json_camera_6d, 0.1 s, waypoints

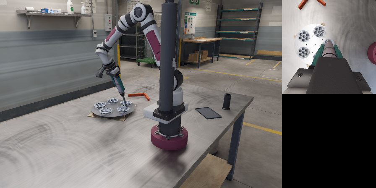R -116 -35 1127, 30 73 61, 70 25 -66, 32. Camera 510, -1 -94 -33
{"arm": {"position": [-0.116, -0.035, 1.127], "rotation": [0.641, -0.629, 0.440, 0.705, 0.255, -0.662], "gripper": 0.032}}

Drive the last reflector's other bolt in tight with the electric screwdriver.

{"arm": {"position": [-0.120, -0.030, 1.123], "rotation": [0.629, -0.659, 0.412, 0.706, 0.262, -0.659], "gripper": 0.000}}
